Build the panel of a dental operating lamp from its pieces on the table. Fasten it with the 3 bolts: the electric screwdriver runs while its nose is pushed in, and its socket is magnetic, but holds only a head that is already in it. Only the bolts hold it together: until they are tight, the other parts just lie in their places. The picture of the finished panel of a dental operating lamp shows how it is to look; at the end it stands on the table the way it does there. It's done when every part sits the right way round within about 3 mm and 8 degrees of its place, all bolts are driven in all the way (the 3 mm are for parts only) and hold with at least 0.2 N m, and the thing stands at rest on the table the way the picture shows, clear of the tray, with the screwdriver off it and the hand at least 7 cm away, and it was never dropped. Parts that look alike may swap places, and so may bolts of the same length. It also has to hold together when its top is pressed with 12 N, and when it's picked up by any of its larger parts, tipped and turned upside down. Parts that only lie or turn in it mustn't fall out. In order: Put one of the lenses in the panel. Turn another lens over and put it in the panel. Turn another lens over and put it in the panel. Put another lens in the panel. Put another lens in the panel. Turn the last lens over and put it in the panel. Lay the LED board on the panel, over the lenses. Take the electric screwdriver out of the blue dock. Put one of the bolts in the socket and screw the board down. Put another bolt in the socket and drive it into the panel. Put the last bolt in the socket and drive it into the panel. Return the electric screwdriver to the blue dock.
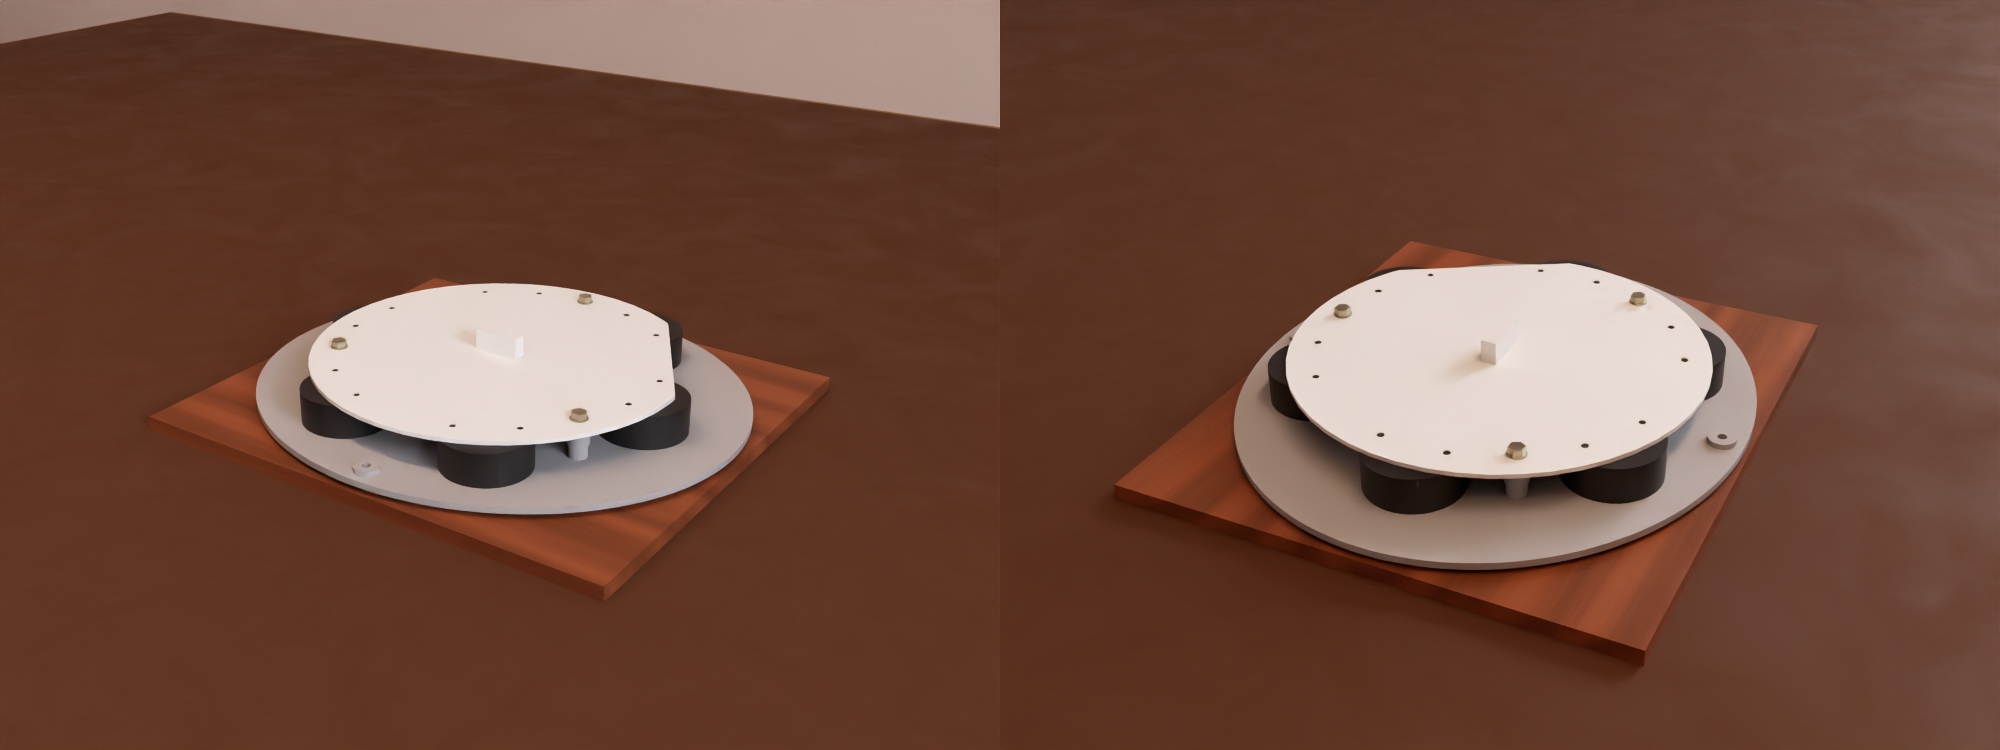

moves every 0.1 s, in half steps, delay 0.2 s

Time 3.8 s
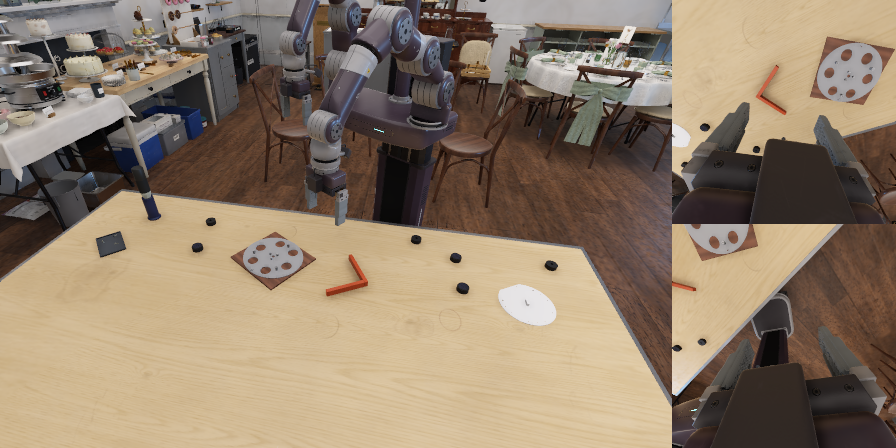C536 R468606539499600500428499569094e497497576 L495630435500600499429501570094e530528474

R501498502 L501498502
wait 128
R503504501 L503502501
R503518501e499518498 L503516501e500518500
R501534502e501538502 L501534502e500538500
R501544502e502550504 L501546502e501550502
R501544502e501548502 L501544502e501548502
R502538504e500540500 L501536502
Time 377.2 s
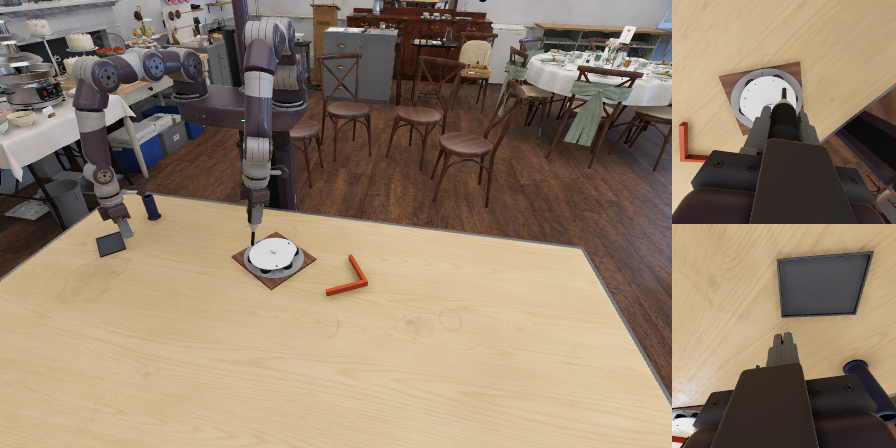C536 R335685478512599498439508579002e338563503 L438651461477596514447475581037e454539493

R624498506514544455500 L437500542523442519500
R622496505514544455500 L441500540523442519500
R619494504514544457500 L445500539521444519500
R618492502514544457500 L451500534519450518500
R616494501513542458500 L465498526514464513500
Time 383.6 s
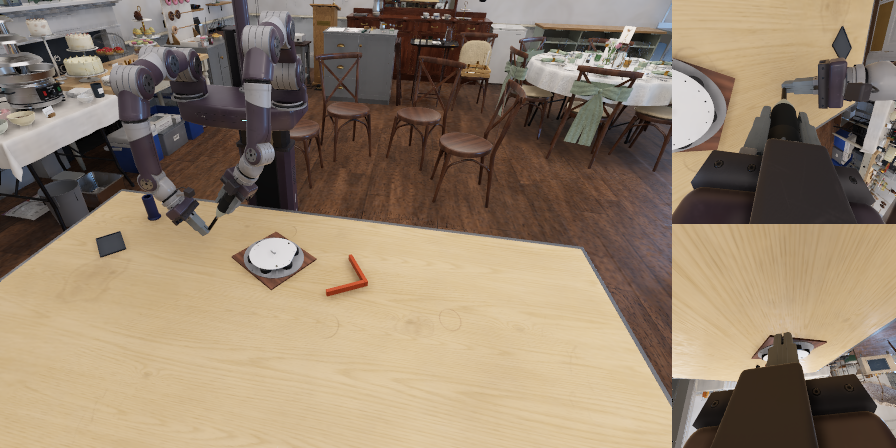C536 R395681478558581491515501599001e362566498 L415652475442581508433447552037e452542498

R499498503500500500500 L499496503476532504500
R499498503 L499498503476532504500
L499498503477532503500
L499498503477532503500
L499496503476532504500
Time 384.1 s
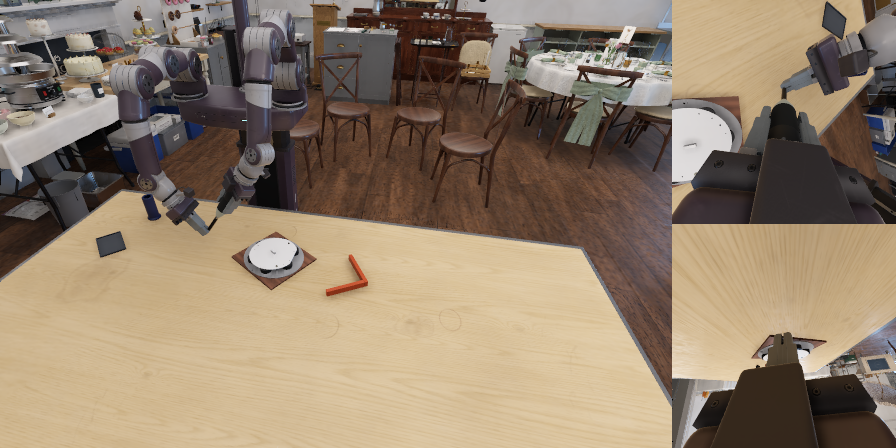C536 R395681479558581491515501599002e362566498 L414653475442581508455459580037e452543500

L499498503476532504500
L499498503477532503500
L501498502484524503500
L499498503492512501500
L499498503
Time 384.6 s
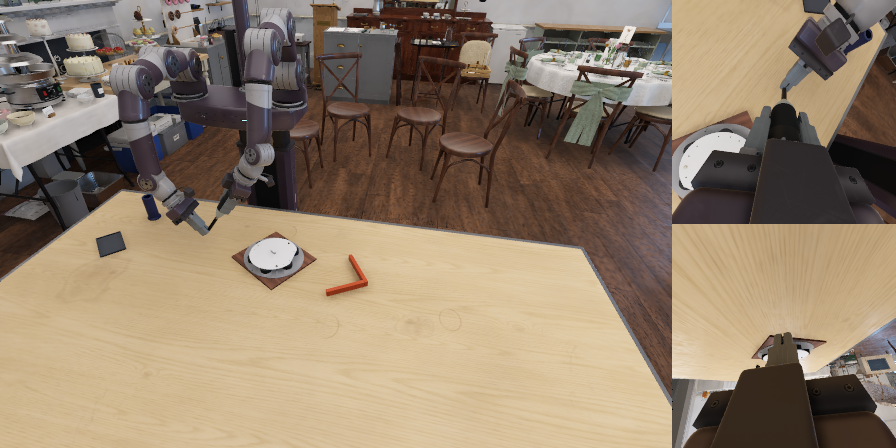C536 R395681479558581491515501599001e362566498 L414653476442581509482477596037e452544501

hold
hold
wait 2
Le500510515
R501498502500500500515
R502498504500500500510
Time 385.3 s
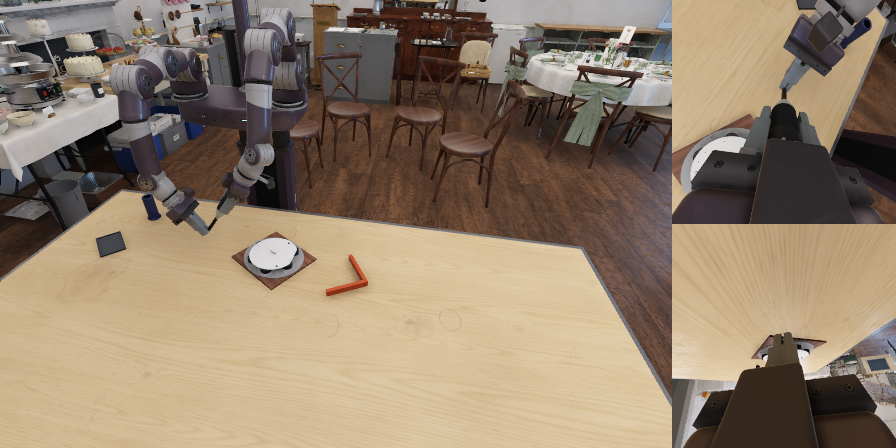C536 R395681479558581491515501599002e362566498 L414653475442581509485479597037e452544502

hold
hold
hold
hold
R499498503 L503494501
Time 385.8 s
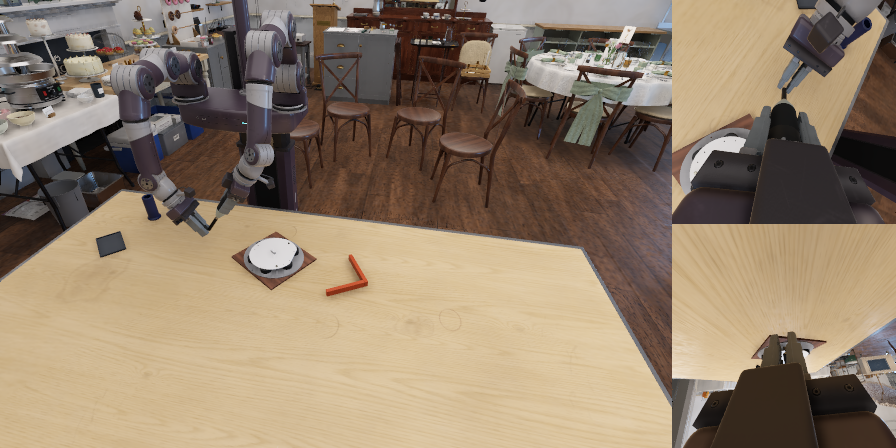C536 R395681479557581491515501599012e362566498 L414653476442581509485479596037e452545503

R497496503 L505490502
R496494502 L507486501
R495492504 L509482501
R495492504 L509484501
hold
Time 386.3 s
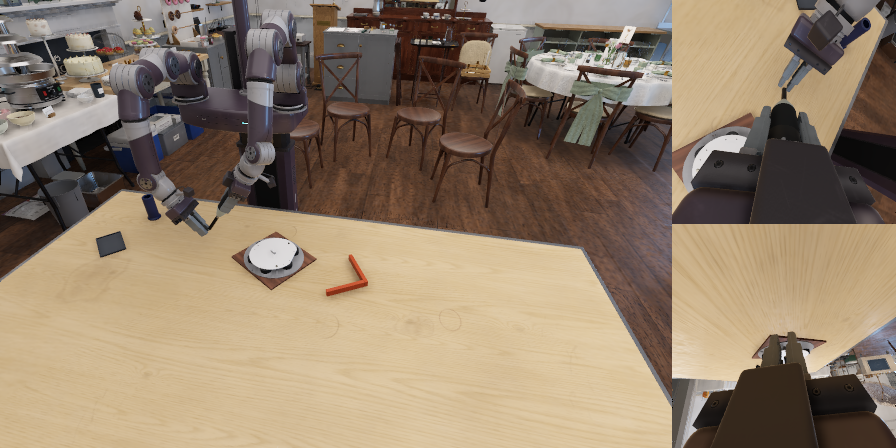C536 R394680479557581491515501599012e361566498 L416651475442581509485479597037e453543504

L501494502
hold
hold
hold
hold
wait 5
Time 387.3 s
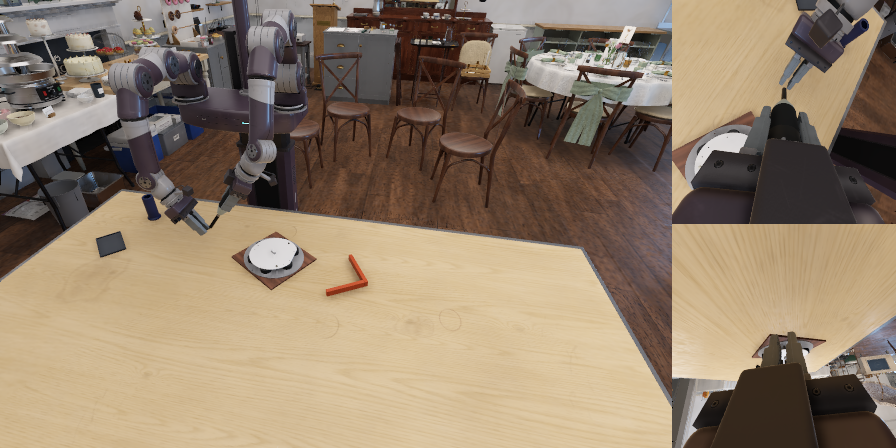C536 R394680479557581491515501599012e361565499 L416650475442581509485479597037e454543504

hold
hold
hold
hold
hold
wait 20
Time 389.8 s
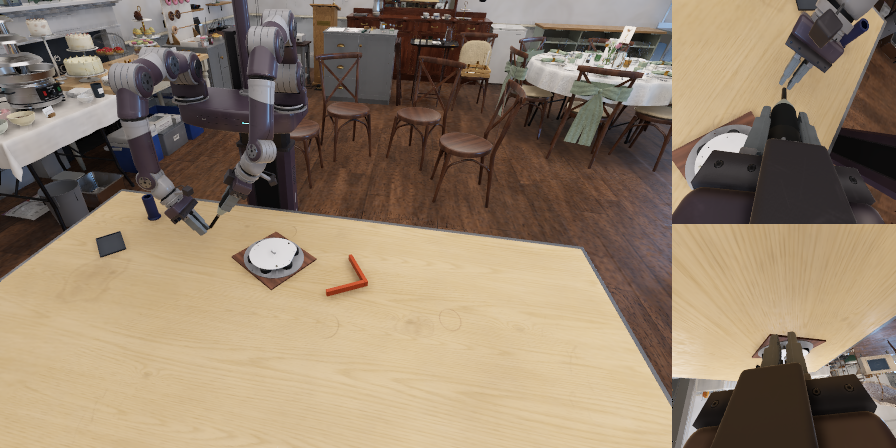C536 R394680479557581491515501599012e361565499 L416650475442581509485479597037e454543504

hold
hold
hold
hold
hold
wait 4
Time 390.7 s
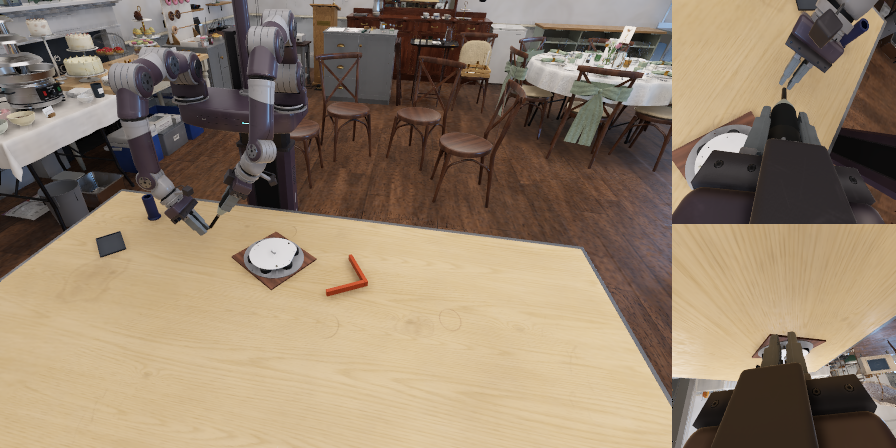C536 R394680479557581491515501599012e361565499 L416650475442581509485479597037e454543504

hold
hold
hold
hold
hold
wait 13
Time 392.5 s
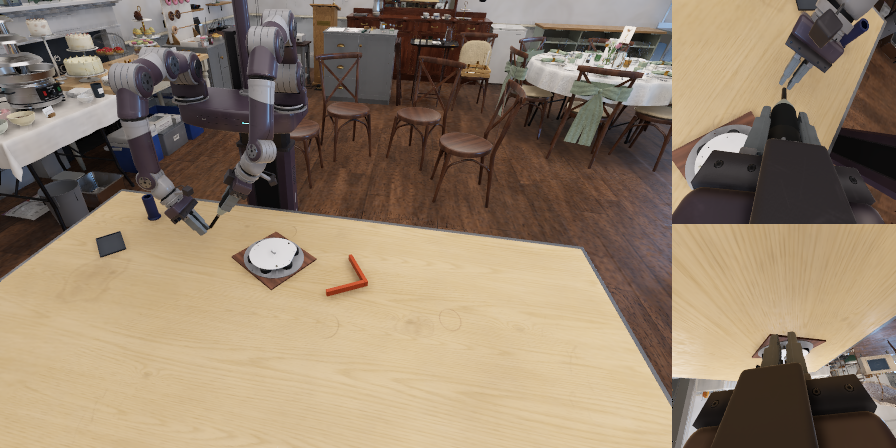C536 R394680479557581491515501599012e361565499 L416650475442581509485479597037e454543504

hold
hold
hold
hold
hold
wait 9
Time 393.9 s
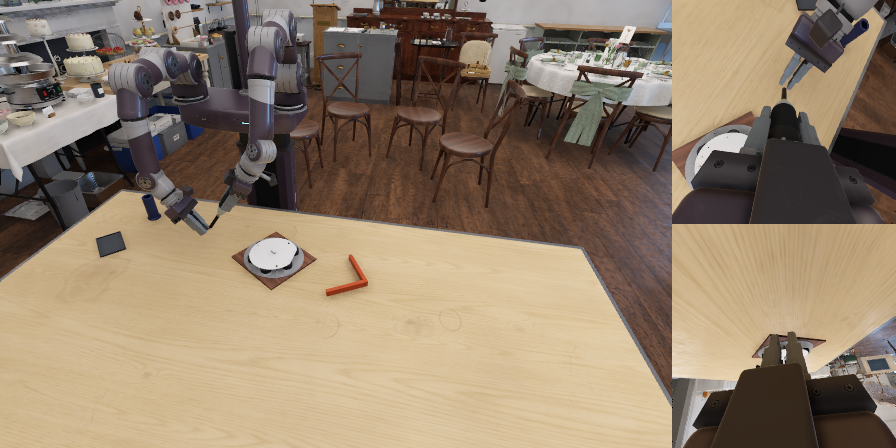C536 R394680479557581491515501599012e361565499 L416650475442581509485479597037e454543504

hold
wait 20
R501496502 L503494501499500498500
R500492500 L508490499498500496500
R512486493499500498488 L520490496497498488500
R536486483500502494500 L535492492497498473500
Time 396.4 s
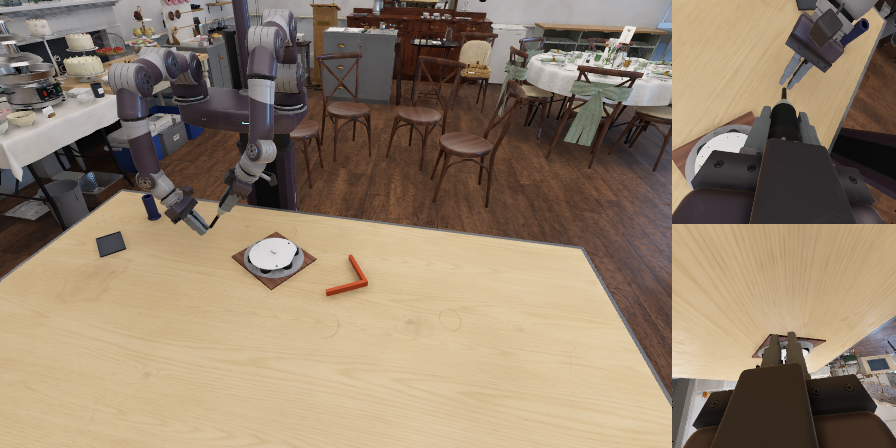C536 R394680479557581491515501599012e361565499 L416650475442581509485479597037e454542504

R564490471499506492500 L547494487495498457500
R584496462499506492500 L555498481493498447500
R593502458498506490500 L556504479492498445500
R591508459498506490500 L552506478491498447500
R575516466496506491500 L539510484493496457500
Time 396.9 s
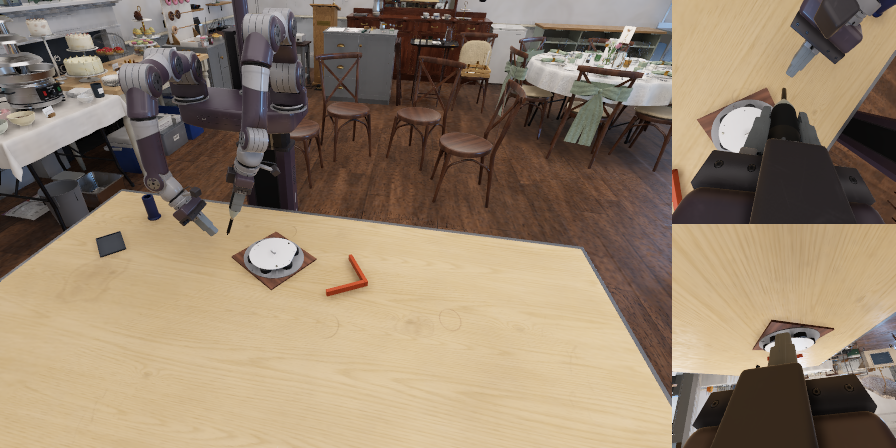C536 R409678471561578489518500598000e373567498 L428649471473596504477490597037e449534504

R548526480 L520518491495498474500
R525536492498504496500 L507522497496500486500
R507542497 L503516501
R500538500 L501508502
R499524503
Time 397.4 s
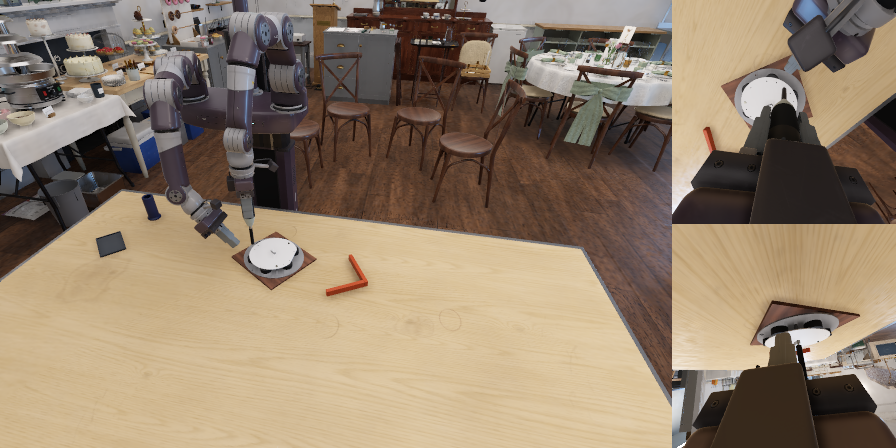C536 R423685465565575486521500598000e380579499 L435654467499600499475501597037e444536501

R499512503
R499504503
hold
hold
hold
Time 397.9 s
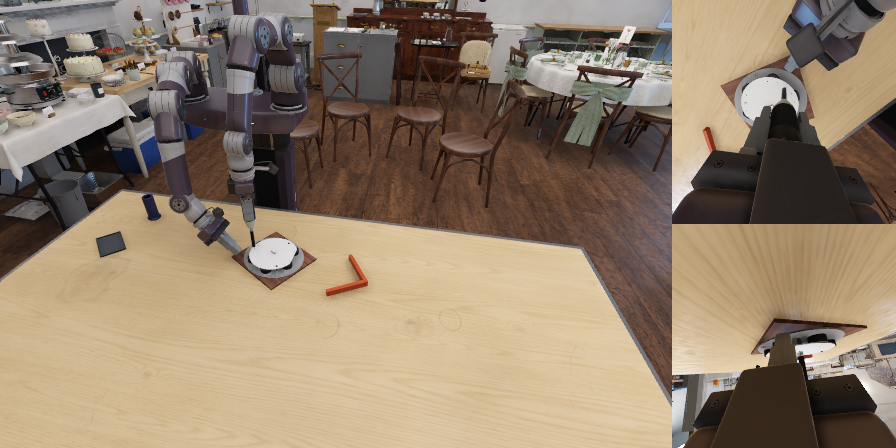C536 R423690465565574485522500598000e380583499 L435655468499600499475501597037e444536501

hold
hold
hold
hold
hold
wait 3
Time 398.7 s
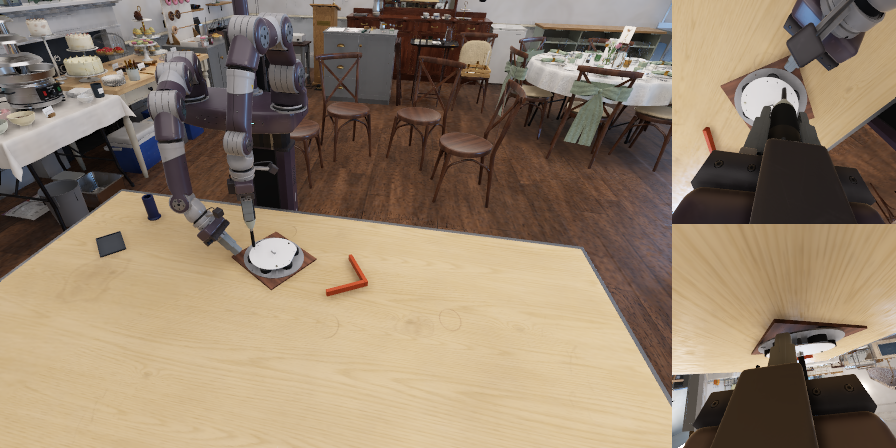C536 R423690465565574485522500598000e380583499 L435655468499600499475501597037e444536501

hold
R499500503 L499496503
R499504503 L500498504
R499508503 L500502504
R501506502 L498504505
R501504502 L498502505
R499504503 L500500504
R499504503 L501500502
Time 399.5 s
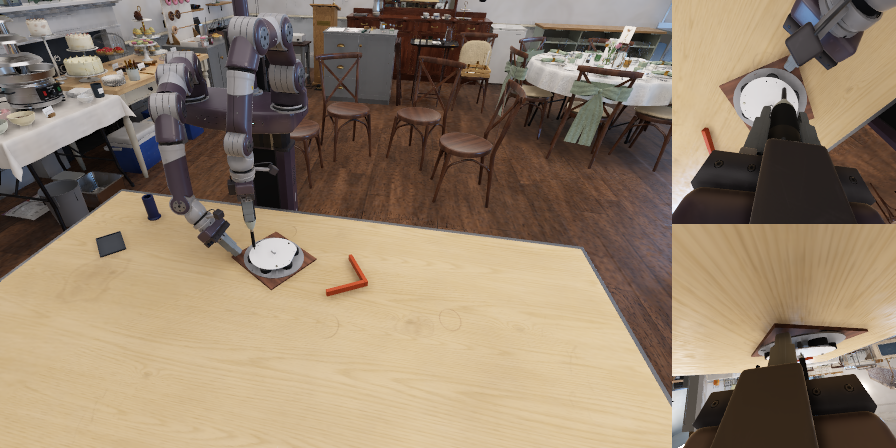C536 R423692465565574485522500598000e380585499 L435656468499600499475501597037e444537501

R499502503 L501502502
hold
hold
hold
L499496503
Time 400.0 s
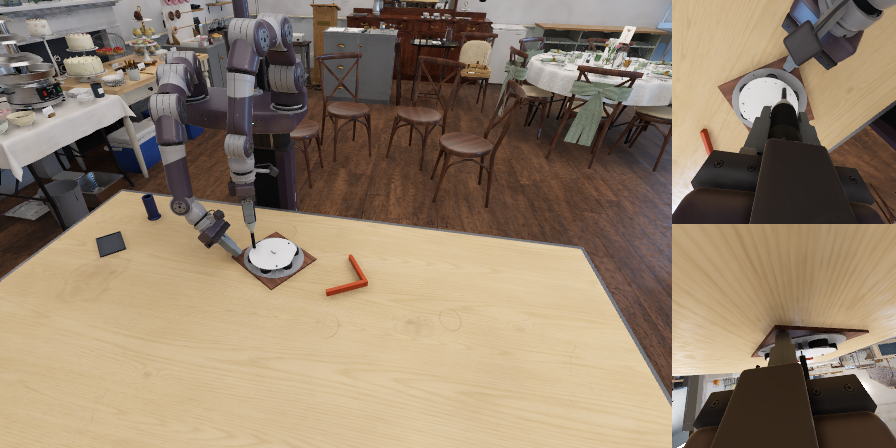C536 R423692465565574485522500598000e380585499 L435658468499600499475501597037e444538500

hold
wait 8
L499498503
L499500503
L501500502
L500500500
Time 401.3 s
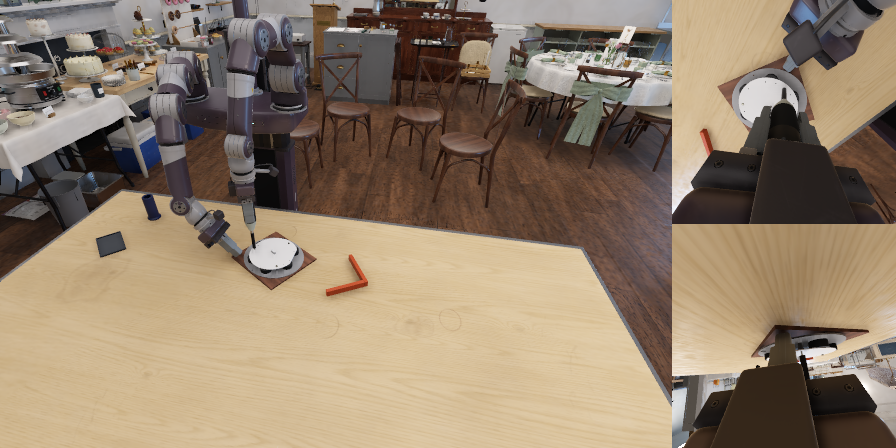C536 R423692465565574485522500598000e380585499 L435658468499600499475501597037e444538500

hold
L499500503
hold
hold
hold
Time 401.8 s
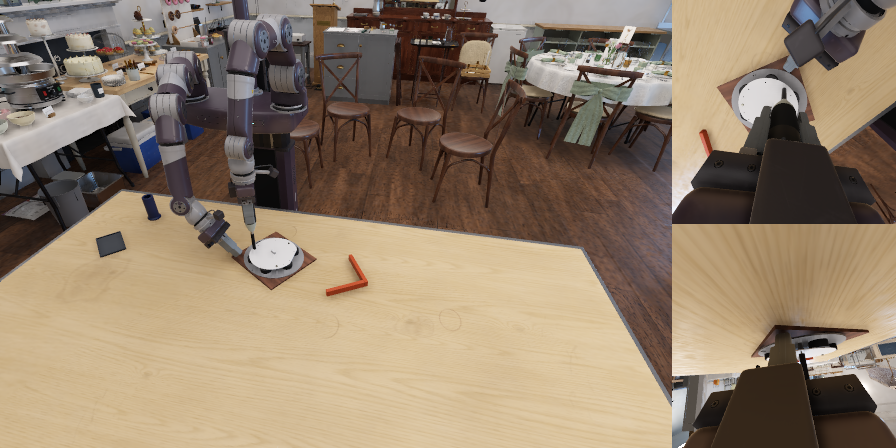C536 R423692465565574485522500598000e380585499 L435658468499600499475501597037e444539500

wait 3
L499502503
L501504502
L501504502
L499504503
L499504503
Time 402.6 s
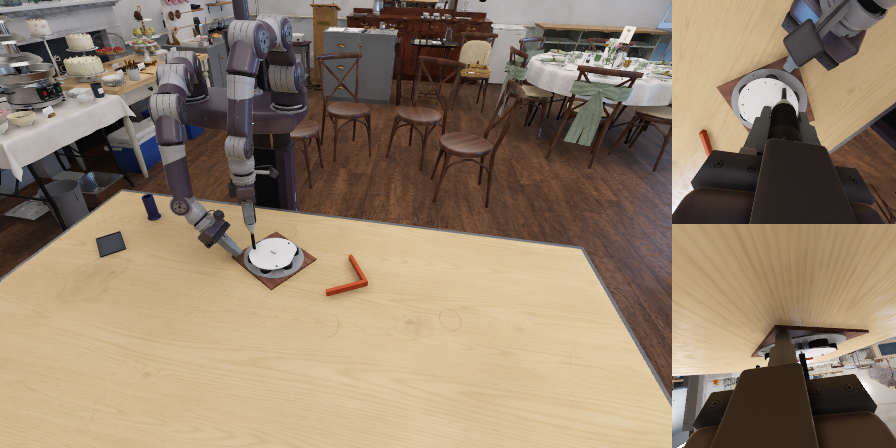C536 R423692465565574485522500598000e380585499 L435659468499600498475501597037e444539500

L499504503
L501504502
L501506502
hold
hold
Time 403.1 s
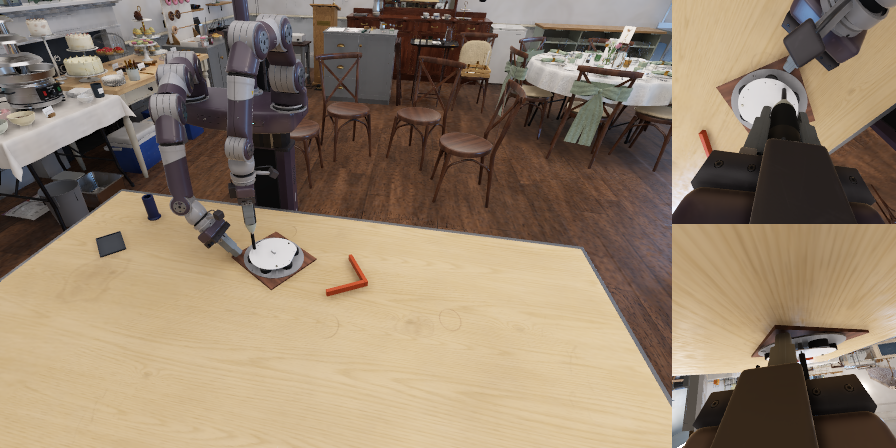C536 R423692465565574485522500598000e380585499 L435659468499600498475501597037e444540499

L499504503
hold
L499506503
hold
hold
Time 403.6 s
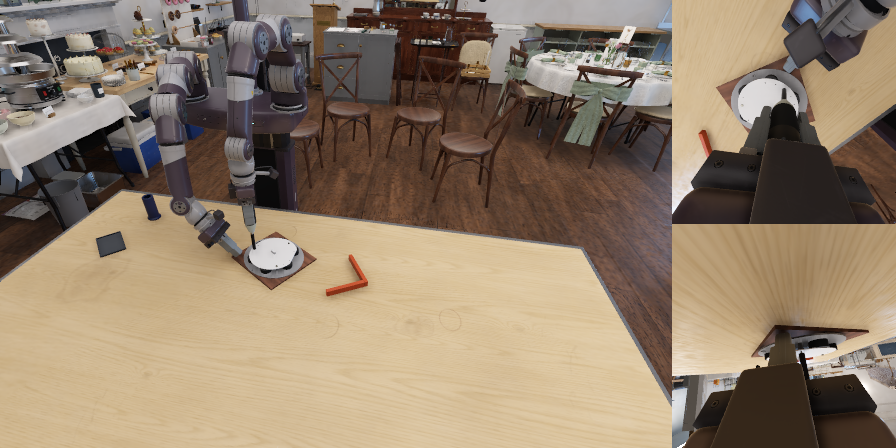C536 R423692465565574485522500598000e380586499 L435659468499600498475501597037e444540499

L501506502
hold
hold
L499506503
hold
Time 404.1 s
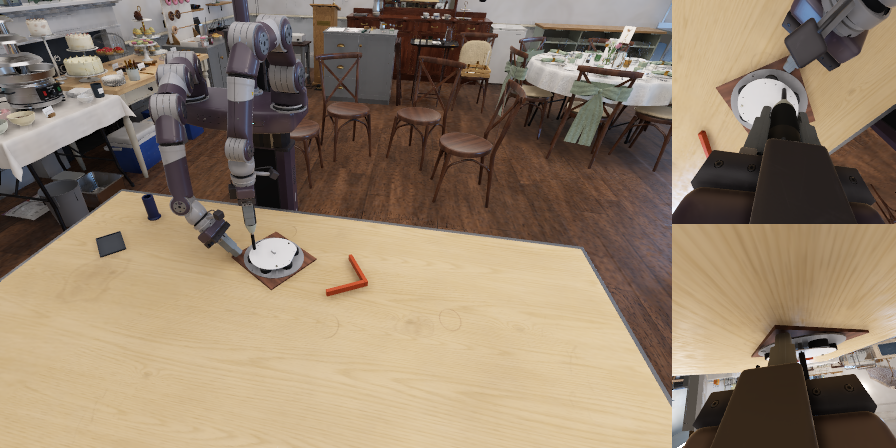C536 R423692465565574485522500598000e380586499 L435660468499600498475501597037e444540499

hold
L501506502500500500500
hold
hold
L500508504
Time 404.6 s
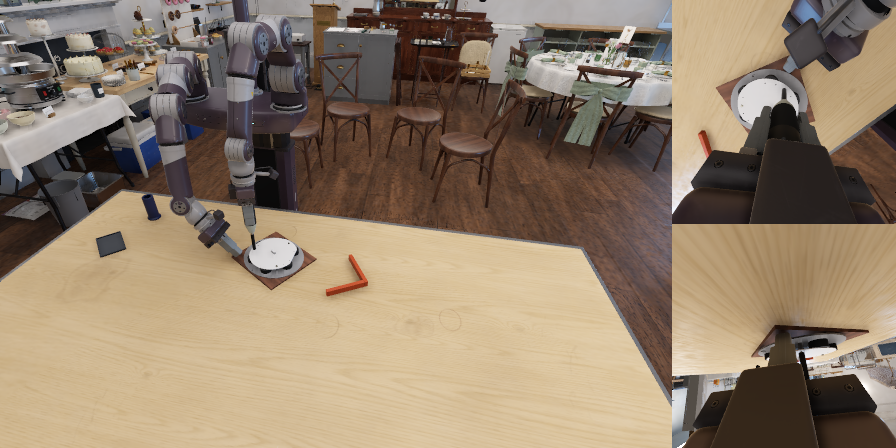C536 R423692465565574485522500598000e380586499 L435660468499600499475501597037e444540499

hold
L501506502
hold
hold
hold
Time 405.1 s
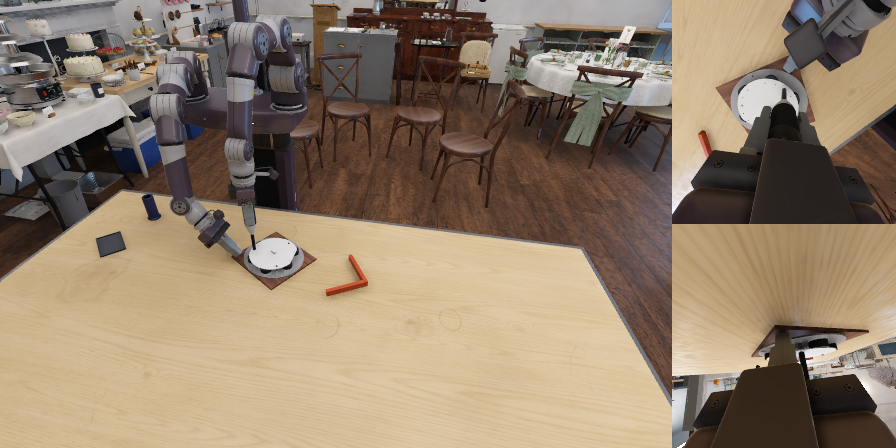C536 R423692465565574485522500598000e380586499 L435660468499600499475501597037e444540499

L499506503
hold
hold
L501506502
hold
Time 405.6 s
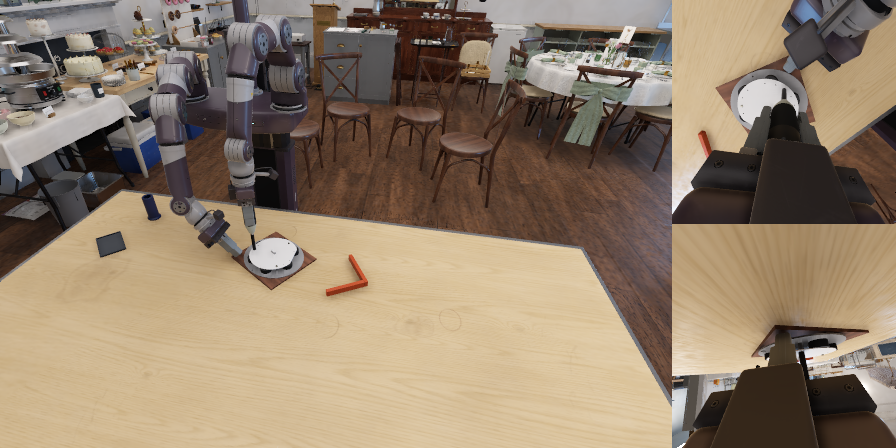C536 R423692465565574485522500598000e380586499 L435660468500600499475501597037e443541499

hold
L499508503
hold
hold
hold
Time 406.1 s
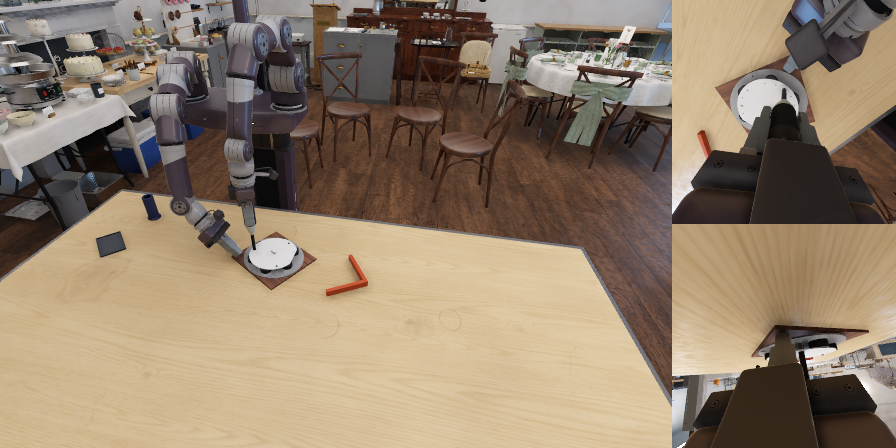C536 R423692465565574485522500598000e380586499 L435660468500600499475501597037e443541499

hold
hold
Le497504488
L502506504
L501502502500498500500
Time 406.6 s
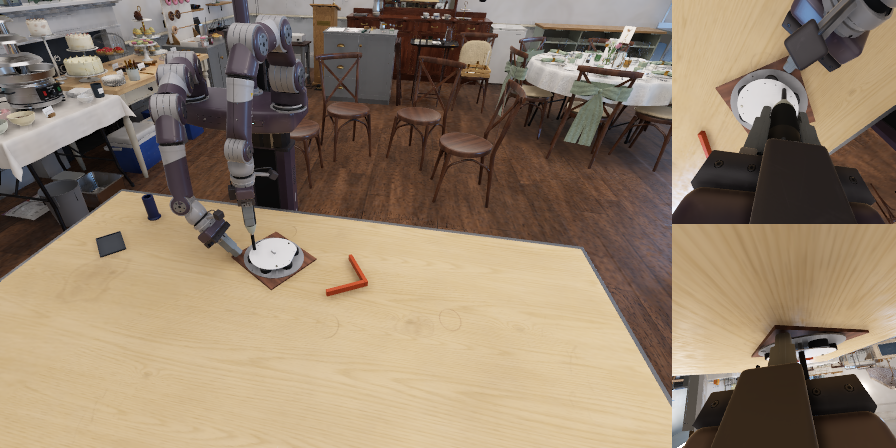C536 R423692465565574485522500598000e380586500 L435660468500600499475501597037e443540498

L501498502500496500500
L501494502500494500500
L501492502500492500500
L501492502
L501490502
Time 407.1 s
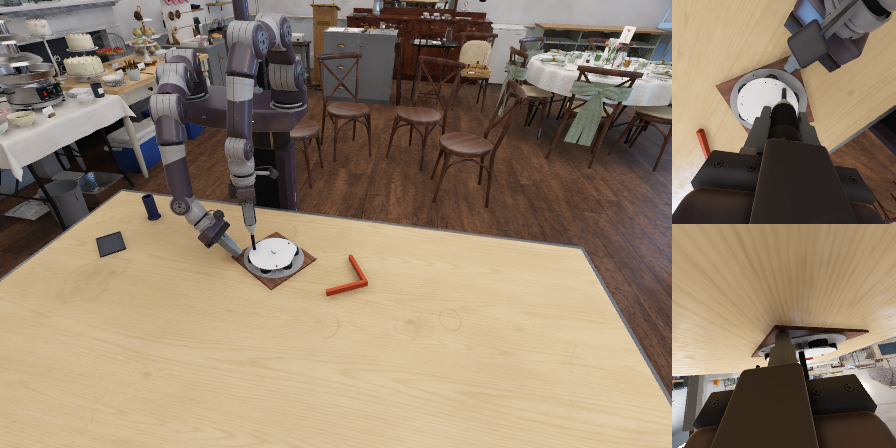C536 R423692465565574485522500598000e380586500 L435659468499600499472501596037e443539498

L499484503
L499482503
L498488501500498500500
hold
hold
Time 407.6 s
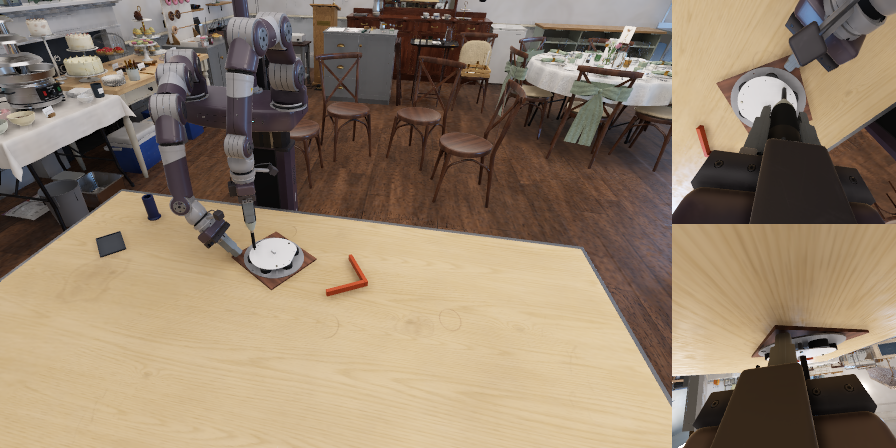C536 R423692465565574485522500598000e380585500 L435657468500600499470501595037e444537499

hold
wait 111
R499496503 L501490502
R499486503 L501484502
R501468502 L499470503
R501454502 L500454504
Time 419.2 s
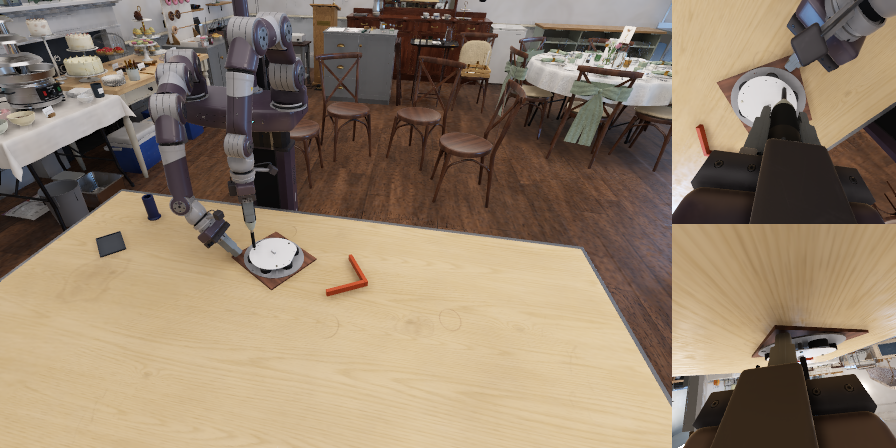C536 R423691465565574485522500598000e380584499 L435656468499600499469501595037e444536500

R500458504 L500456504
R500472504 L499470503
R499486503 L498486501
hold
hold
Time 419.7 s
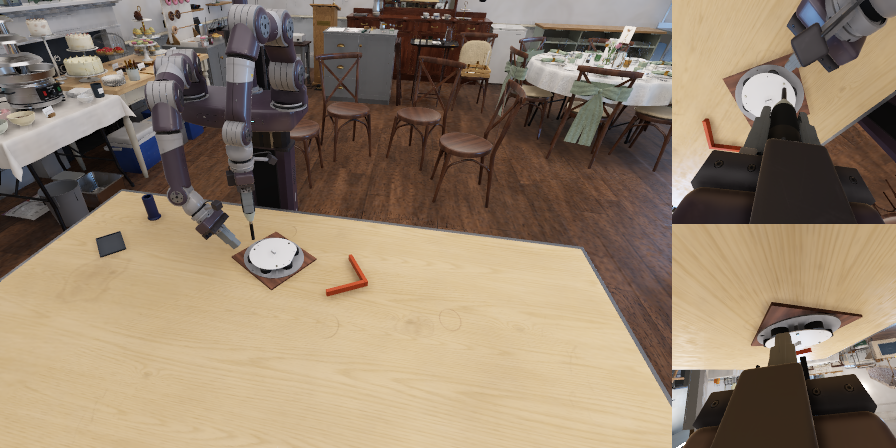C536 R423683465565574485522500598000e380576499 L435648468499600499469501595037e445531503

hold
hold
B500499500
B500492500
B500478500
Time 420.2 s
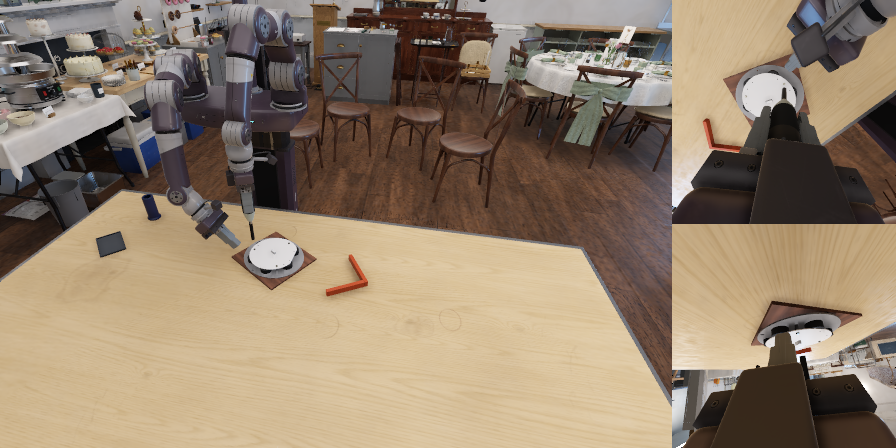C536 R423683465565574485522500598000e380576499 L435648468499600499469501595037e444531503

L493494503499500498500 B499462501
L487492505 B499451501
B499444500
B499443500
B499449501
